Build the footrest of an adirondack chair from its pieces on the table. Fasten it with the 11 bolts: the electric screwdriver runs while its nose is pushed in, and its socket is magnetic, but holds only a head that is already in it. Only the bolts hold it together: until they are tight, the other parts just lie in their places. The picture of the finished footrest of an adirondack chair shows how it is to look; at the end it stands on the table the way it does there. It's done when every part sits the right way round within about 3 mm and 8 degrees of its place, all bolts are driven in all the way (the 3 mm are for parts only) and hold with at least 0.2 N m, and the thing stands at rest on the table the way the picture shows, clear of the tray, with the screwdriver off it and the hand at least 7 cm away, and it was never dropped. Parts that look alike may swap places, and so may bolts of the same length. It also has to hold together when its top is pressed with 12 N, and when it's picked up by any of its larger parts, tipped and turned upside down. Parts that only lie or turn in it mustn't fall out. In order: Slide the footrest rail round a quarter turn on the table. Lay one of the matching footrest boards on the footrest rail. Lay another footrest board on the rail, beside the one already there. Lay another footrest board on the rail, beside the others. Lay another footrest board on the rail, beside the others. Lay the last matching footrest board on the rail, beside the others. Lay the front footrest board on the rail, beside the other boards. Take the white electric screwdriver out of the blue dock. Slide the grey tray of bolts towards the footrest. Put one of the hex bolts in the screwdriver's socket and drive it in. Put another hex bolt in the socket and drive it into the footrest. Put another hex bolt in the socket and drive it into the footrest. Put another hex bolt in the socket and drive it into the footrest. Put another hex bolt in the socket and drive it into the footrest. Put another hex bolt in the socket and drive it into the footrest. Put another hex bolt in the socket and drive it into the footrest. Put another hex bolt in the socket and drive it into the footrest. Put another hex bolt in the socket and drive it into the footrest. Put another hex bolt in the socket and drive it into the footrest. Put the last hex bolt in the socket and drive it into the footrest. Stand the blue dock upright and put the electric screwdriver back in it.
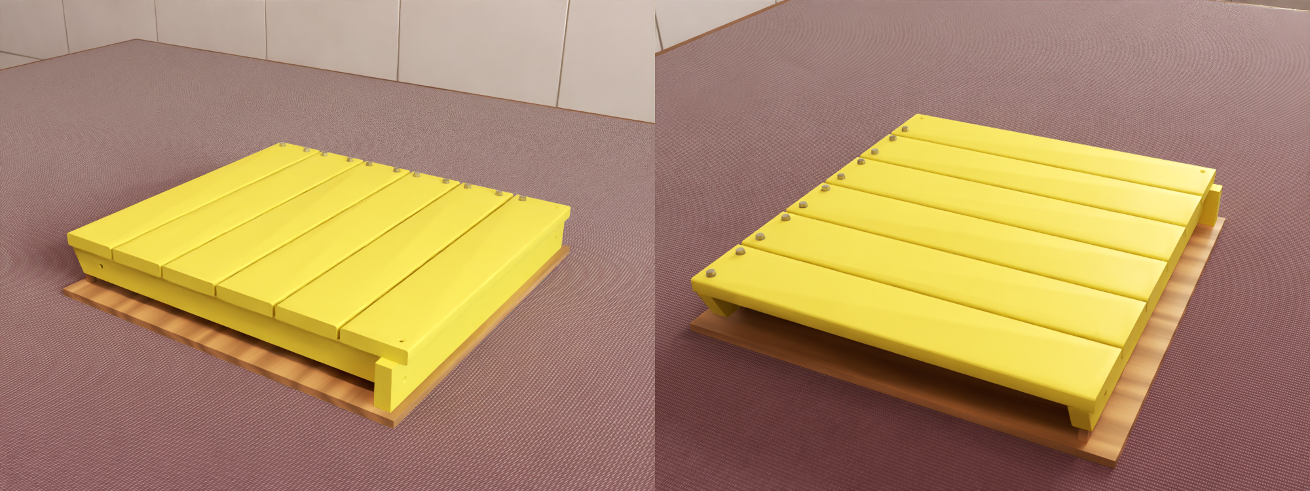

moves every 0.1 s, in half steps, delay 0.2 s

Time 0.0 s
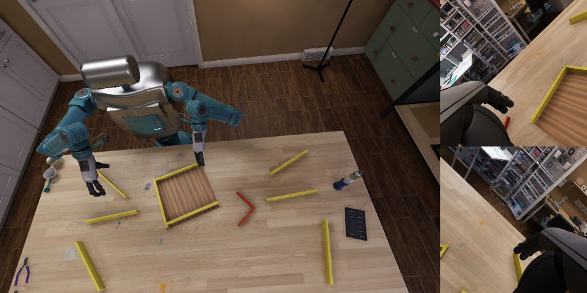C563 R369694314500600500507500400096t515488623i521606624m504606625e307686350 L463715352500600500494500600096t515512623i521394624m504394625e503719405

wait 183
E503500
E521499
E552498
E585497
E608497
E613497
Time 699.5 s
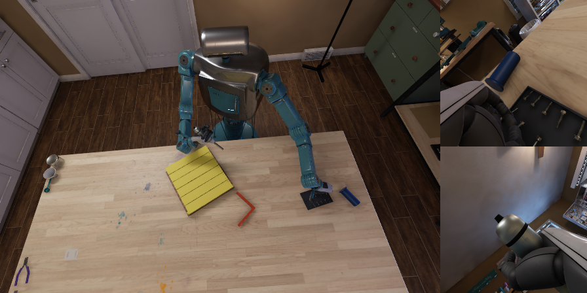C563 R476718390566461564545452425000t535563603i520537569m506536569e429759448 L621787320504600499400504495000t518460605i519446607m506456566e594742393

R506504498 L456466516492516510500t500496498
R502502500498500502500 L440476519488522512500i501503498m500500498
L424490525484528514500
L412502527482532516500
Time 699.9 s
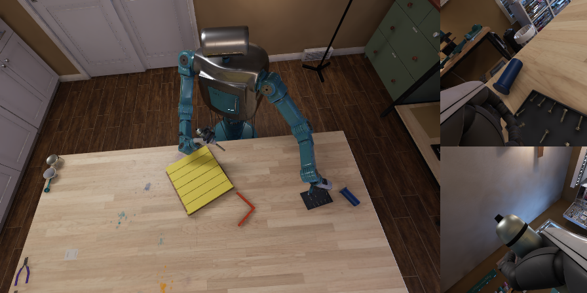C563 R478720390566461564545452425000t535563603i520537569m506536569e429758447 L613779322499600494400499505000t518459605i519446607m506455564e598744400

L404508529482534518500e499536562
L404510531482534520500
L406510531480534520500
L404510531480534520500
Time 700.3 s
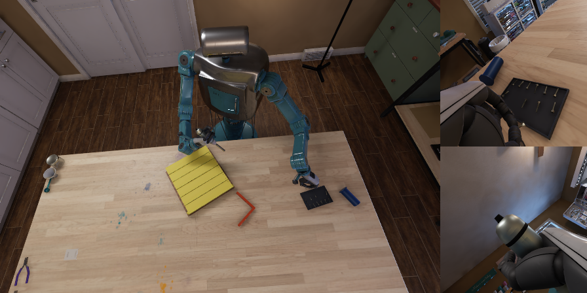C563 R478720390566462565546452425000t535563603i520537569m506536569e428758447 L594779327485597482405491528000t518459605i520446607m506455563e598751412

L406510531480534520500e493526560
Ri501508487 L406510529480534518500
L408508529480534518500
L410506527480534520500
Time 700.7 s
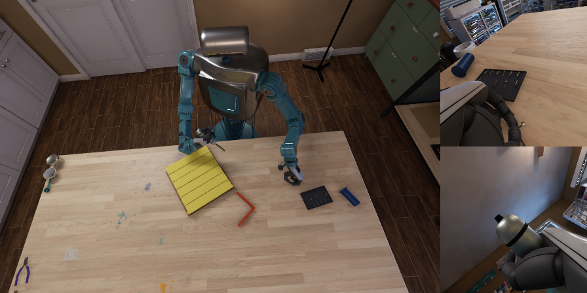C563 R478720390566462565546452425000t535563603i520537569m506536569e428758447 L573781334467591474416485553000t518459605i520446607m506455563e596758425

Rm500510488 L412500531480536520500
L412494535480536518500e497502550
L414488541480534518500
L416482547480532520500
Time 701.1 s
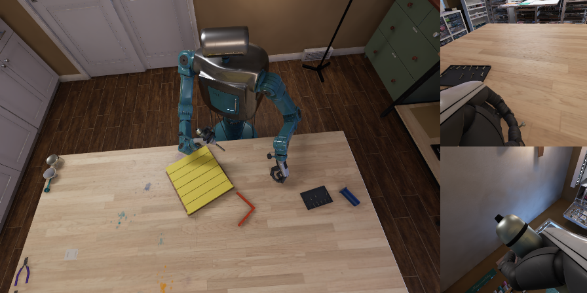C563 R478720390566462565546452425000t535563603i520536569m505536569e428758447 L553781340449581472435484574000t518459605i520447607m506455563e594760436

L415480549480534520500
L418480547480534520500
Ri502509488 L418482547480534520500t501496499e510490530
L415480549480534520500
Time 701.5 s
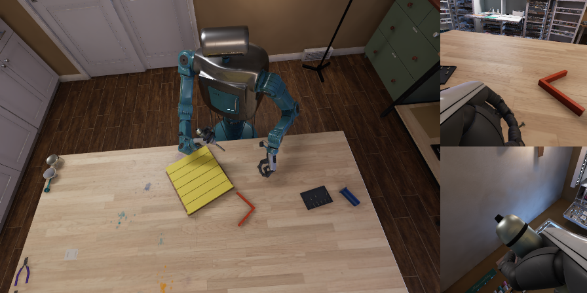C563 R478720390566462565546452425000t535563603i520536569m505536569e429758447 L535777350433570475456490589000t518459605i520447607m506455563e593760446

L416478547480534518500
R500498500 L416476543480534520500t501497498
L418478543480532520500
L420478543482532518500
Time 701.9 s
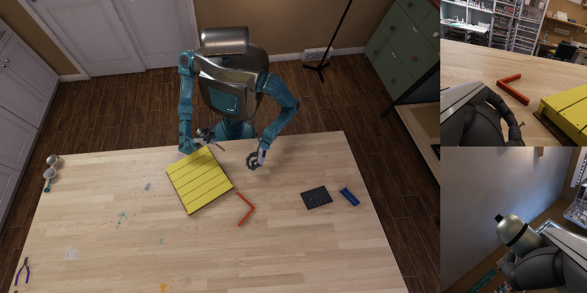C563 R478720390566462565546452425000t535563603i520536569m505536569e428758447 L516771360419557484480500598000t518459606i520446607m506455563e594758448

L432480537484528516500
L446484527486524512500
L460490520490516510500
L474496514494512506500i500504499
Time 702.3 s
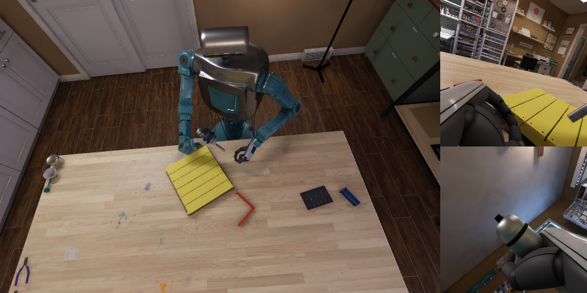C563 R478720390566462565546452425000t535563603i520536569m505536569e428758447 L499766369410544497502512599000t518459606i520446607m506455563e595759445

L486498508
hold
hold
Ri501509488 Lt501496497
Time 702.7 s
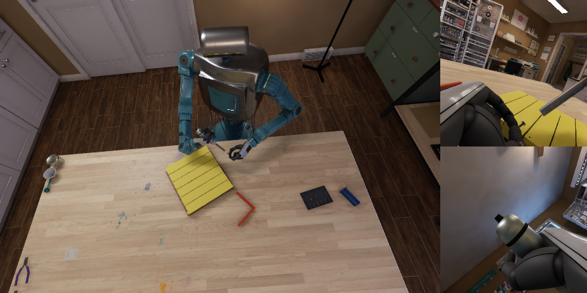C563 R478720390566462565546452425000t535563603i520536569m505536569e428758447 L495765371409542500507515599000t518459606i519447607m506455563e595759443

hold
hold
hold
hold
hold
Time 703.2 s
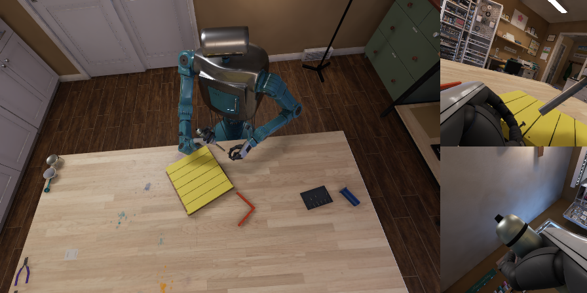C563 R478720390566462565546452425000t535563603i520537569m505536569e428758447 L495765371409542500507515599000t519460606i519447607m506455563e595759442

hold
hold
hold
hold
hold
hold
hold
hold
hold
Lt500495497
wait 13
Ri502509489
hold
hold
hold
hold
hold
hold
hold
hold
hold
hold
Ri501508488
hold
hold
hold
hold
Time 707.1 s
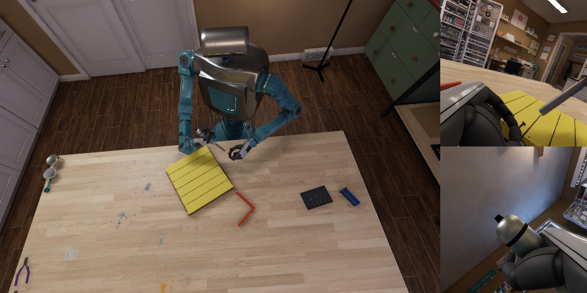C563 R478720390566462565546452425000t535563603i520537569m505536569e428758447 L495765371409542500507515599000t518460606i519447607m506455563e595759442

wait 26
L500500500500502502500
L500500500504506502500
L500502500508512502500
L498502502514518504500
L496500502518524506500
L496498500522530506500
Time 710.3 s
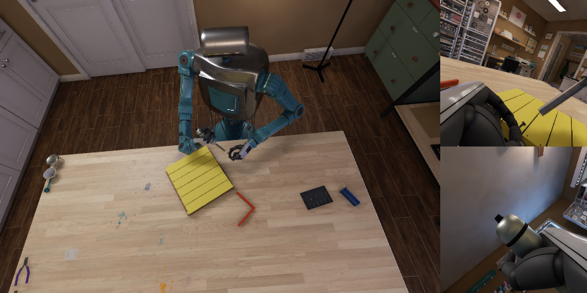C563 R478720390566462565546452425000t535563603i520537569m505536569e428758447 L495766372409540507513511598000t518460606i519447607m506455563e601755434

L498500498520526506500
L500500496514518504500t500496497
L498498500510512502500
L498498502508512502500
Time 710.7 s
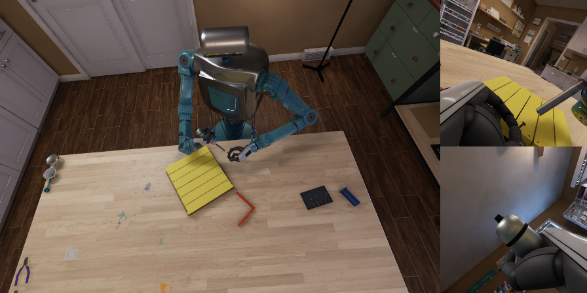C563 R478720390566462564546452425000t535563603i520537569m505536569e428758447 L495765372410534529531499595000t518459606i519447607m506455563e609740413

L496500502508510502500
L496500500506510502500
L500500500508510502500
L504500494508510502500
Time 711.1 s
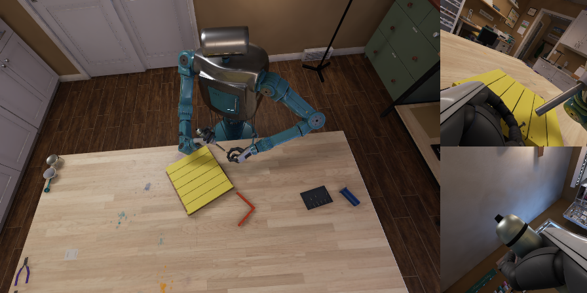C563 R478720390566462565546452425000t535563603i520537569m505536569e428758447 L494765373413530538538494592000t518460606i519447607m506455563e609728399

L502500498510512502500
L500500502510514502500t500496498
L498502502510514502500
L498502502512514502500
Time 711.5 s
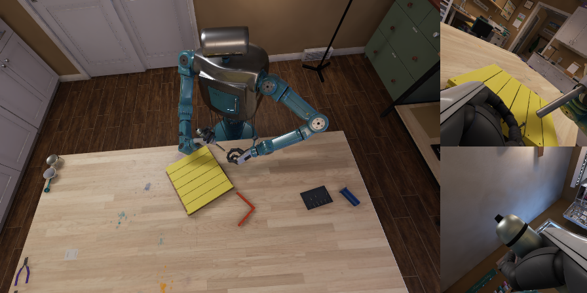C563 R478720390566462565546452425000t535563603i520537569m505536569e428758447 L494765373415526546545489589000t518459605i519447607m506455563e606717389

L496500502518522504500
L494498502522530506500
L496498502524532506500
L498500502526532506500
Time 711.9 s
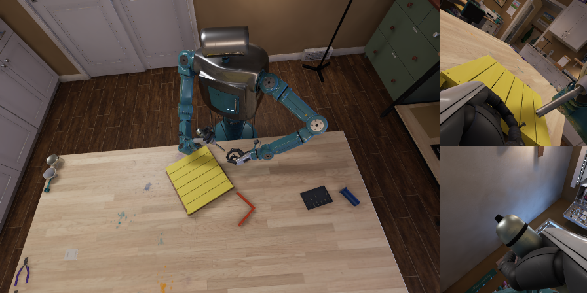C563 R478720390566462565546452425000t535563603i520537569m505536569e428758447 L494764373422518560557482580000t518459606i519447607m506455563e601713382

L498498502526532506500
L496498502524534506500
L494498500524532506500
L494500500524532508500
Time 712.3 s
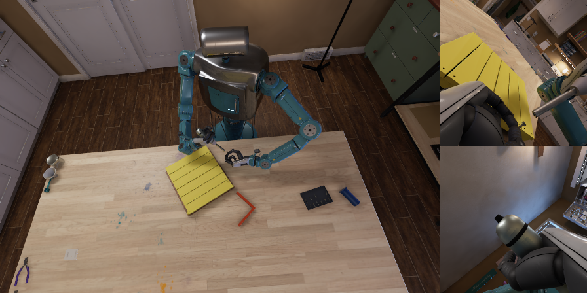C563 R478720390566462565546452425000t535563603i520537569m505536569e428758447 L494763375438502578575473560000t518459606i519447607m506455563e591713374

Ri501508487 L496500502522528508500
L496498502518524506500
L498498502514516504500
L498498500508510502500
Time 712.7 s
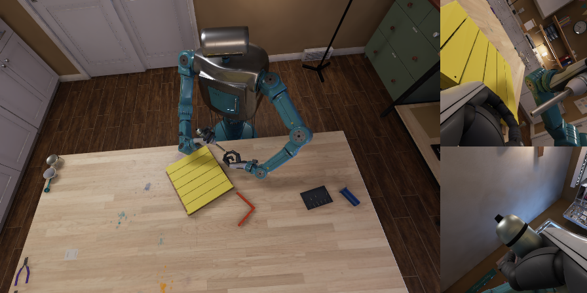C563 R478720390566462565546452425000t535563603i520536569m505536569e428758447 L494763375457485589587469537000t518459606i519447607m506455563e580717369

hold
L500500500502502500500
hold
L500500500500500500500
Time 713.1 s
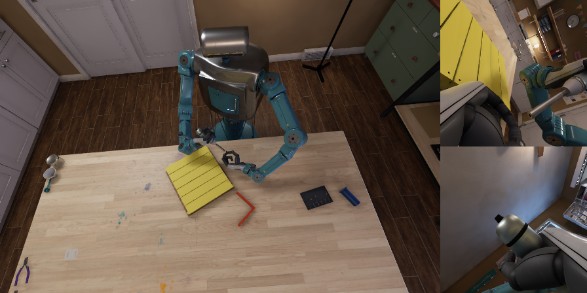C563 R478720390566462565546452425000t535563603i520536569m505536569e428758447 L494762375463480591590468530000t518459606i519447607m506455563e577718369

hold
Ri502509488
Li501503498
hold
hold
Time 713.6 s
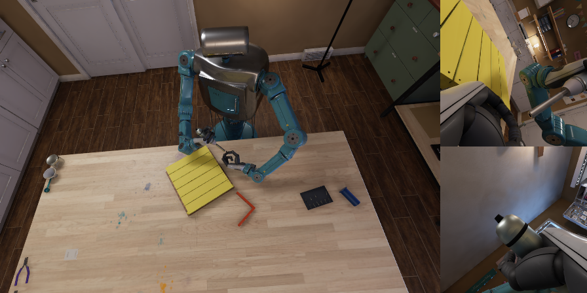C563 R478720390566462565546452425000t535563603i520536569m505536569e428758447 L494762375463480591590468530000t518459606i519447607m506455563e577718369

hold
hold
hold
hold
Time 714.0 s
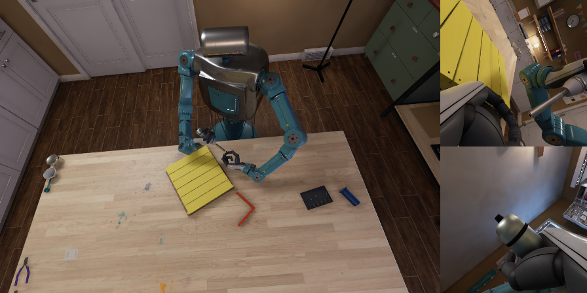C563 R478720390566462565546452425000t535563603i520537569m505536569e428758447 L494762375463480591590468530000t518459606i520447607m506455563e577718369

hold
hold
hold
hold
hold
hold
hold
Ri501509488
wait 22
Lt501496498
Ri502509489
hold
hold
hold
hold
hold
hold
hold
hold
hold
hold
hold
Ri501508488
hold
hold
hold
hold
hold
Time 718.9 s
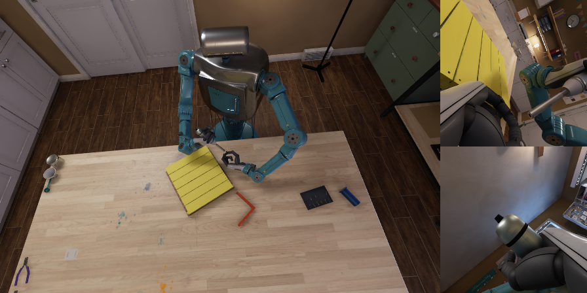C563 R478720390566462565546452425000t535563603i520537569m505536569e428758447 L494762375463480591590468530000t518459606i520447607m506455563e577718369

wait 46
Lt501496498
L492500500498502502500t501495498i500504498
L486498500498502504500i500505497
L488494500
L494488500t501495497
L496488500
Ri501508487 L496492500
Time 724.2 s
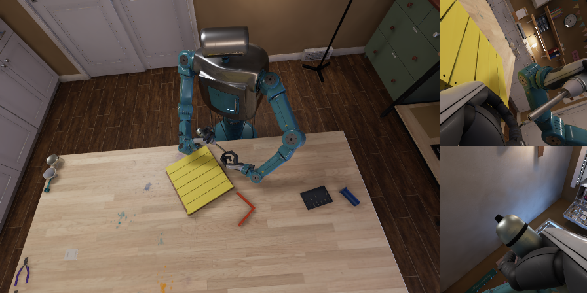C563 R478720390566462565546452425000t535563603i520537569m505536569e428758447 L492761375464480591591470529000t519459606i519447607m506455563e576718368

hold
L498500500
L496500502
L496500504
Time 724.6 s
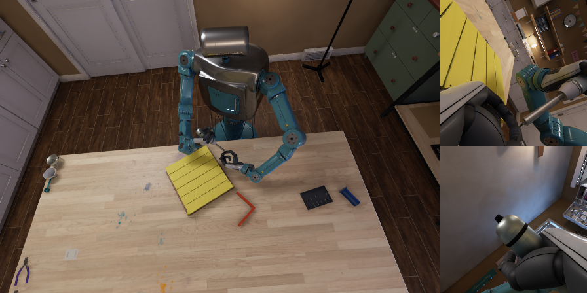C563 R478720390566462565546452425000t535563603i520536569m505536569e428758447 L491760375464480591591470529000t519459606i519447607m506455563e576718368

L496500504
L498500504
Rm501510489 Li501504498
L500498502498502500500t500497498i500502499m500500501
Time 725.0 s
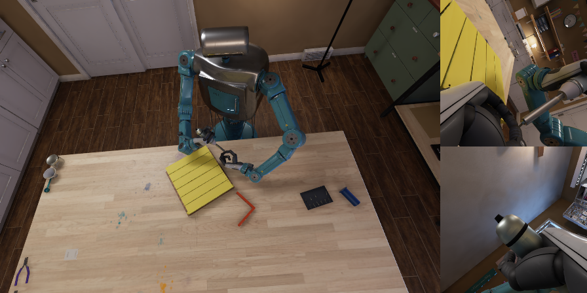C563 R478720390566462564546452425000t535563603i520536569m505536568e428758447 L491760376464480591591470529000t519459606i519447607m506455563e575718368

Ri502508488 L500496498490504488500m500500503
L502496496482506476500
L504494494478508470500m500500503
Rm500510488 L506494494476510466500
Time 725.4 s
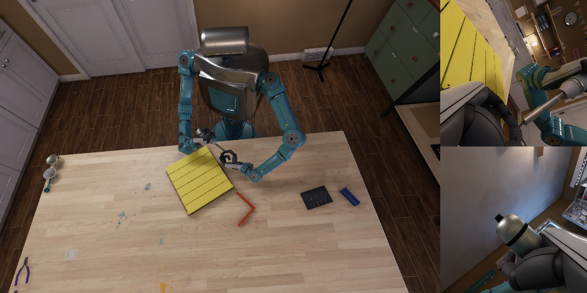C563 R478720390566462564546452425000t535563603i520536569m506536569e428758447 L491760375465486593590466529000t519459606i519447607m506456564e576714367

L504494494474512464500
L502494496474510466500
Ri501509488 L502494498476494480500
L502496500476478496500
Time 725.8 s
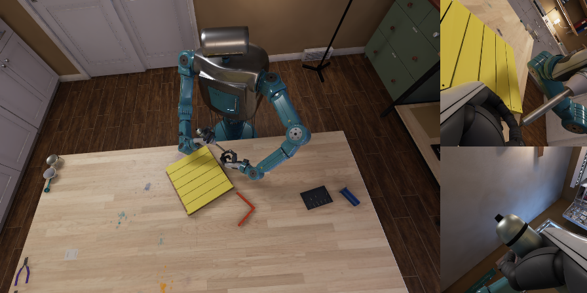C563 R478720390566462564546452425000t536563603i520536569m506536569e428758447 L492760374471510595581450530000t519459606i519447607m506456567e576701365

L504498502476470506500
Rm499510488 L502498502476468508500
L502498502476468506500t500496498
L502498502476468506500
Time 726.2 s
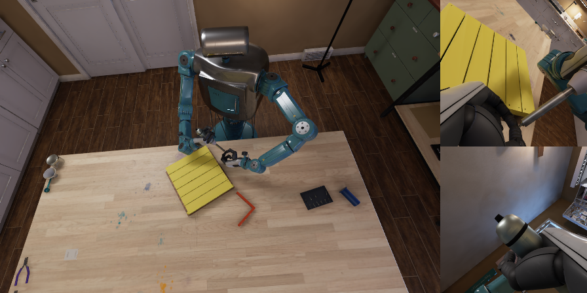C563 R478720390566462564546452425000t536563603i520537569m506536569e428758447 L492760374458527586573454550000t519459606i519447607m506456567e587697370

L502498502476468508500i501503498m500500499
L502498502476468508500
L502498504478468508500
Rm501510488 L500498504478468508500
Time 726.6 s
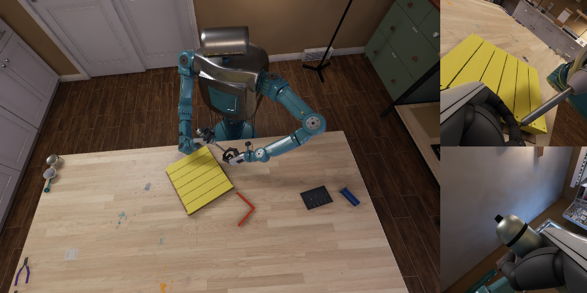C563 R478720390566462564546452425000t535563603i520537569m505536569e428758447 L491760374438538568561468573000t518459606i519447607m506456566e597699376

L500500504478470506500t501497499i500503499e536550538
L502500502480472504500m500500501
L504502502480472504500t500498499
L502500502478470506500t500497498e516548526
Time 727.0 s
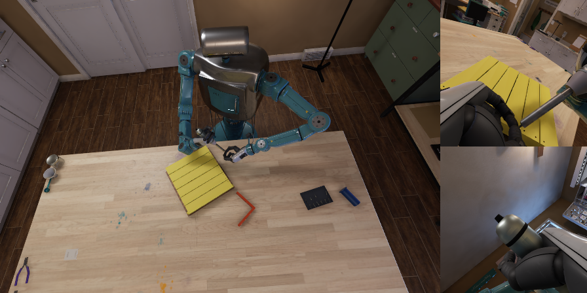C563 R478720390566462564546452425000t535563603i520537569m506536569e428757447 L491760374423544546544484588000t518458606i519448607m507456566e604707384

L500500504478470508500t500496498i501503499m500500499
Rm500510488 L500500504478468508500i501504498
L498496504476468508500t500495497m500500498
L500498504476468508500i500505498m500499498
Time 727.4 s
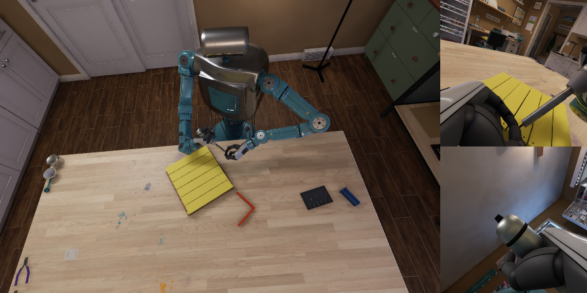C563 R478720390566462564546452425000t535563603i520537569m506536569e428758447 L491760373414547521524500597000t518458606i520448607m507456566e606716388

L500500504482474508500
L500502502490486504500m500500499
Lt500494497m500500499
hold
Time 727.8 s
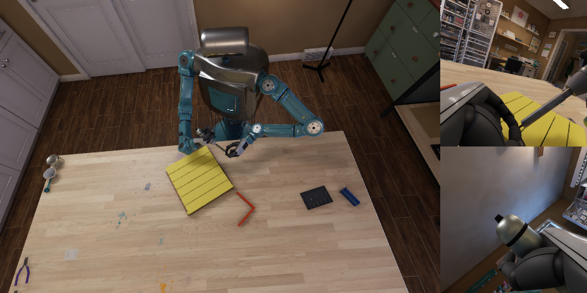C563 R478720390566462564546452425000t535563603i520537569m506536569e428758447 L491760373410543497504515599000t518458606i519449607m507455564e603724388

hold
Li501505497
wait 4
Li501504498
L502502500t501495497
L504504500t500496497
L504506500i500503498
